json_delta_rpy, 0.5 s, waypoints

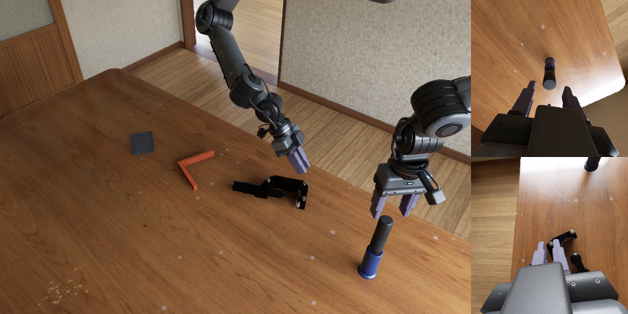R 246 41 861, -10 56 -82, 99 17 0, 17. L 379 331 998, 0 0 -100, -70 71 0, 56. Base. Camera 1037 435 1664, -58 -48 -66, -63 77 0

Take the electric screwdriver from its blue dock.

{"right": {"position": {"x": -0.1, "y": 0.0, "z": 0.0}}, "left": {"position": {"x": 0.7, "y": 0.5, "z": -15.9}, "rotation": {"roll": 0.0, "pitch": 0.1, "yaw": 0.1}, "grip": 0.55}}
